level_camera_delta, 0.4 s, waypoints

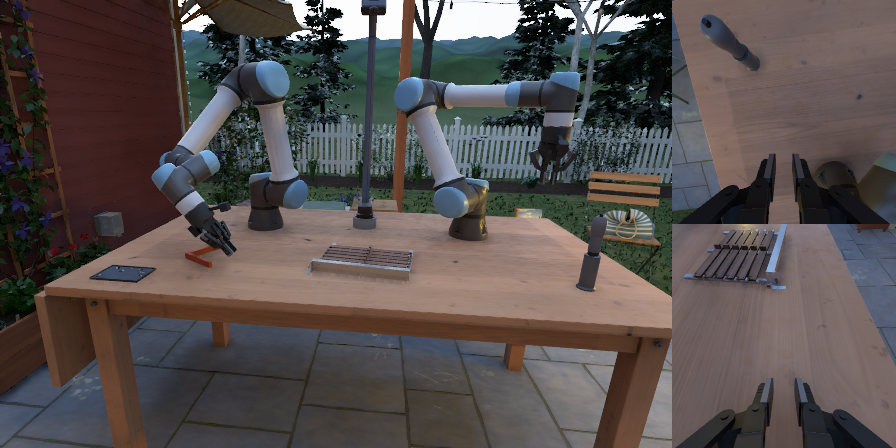R -325 396 1082, 63 77 -6, -12 2 -99, 23. L 659 180 1158, 0 100 1, -97 0 24, 18. Camera 470, 0 28 96, 100 -1 0

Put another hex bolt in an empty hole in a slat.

R404500487498499485496 L500500500500500500500
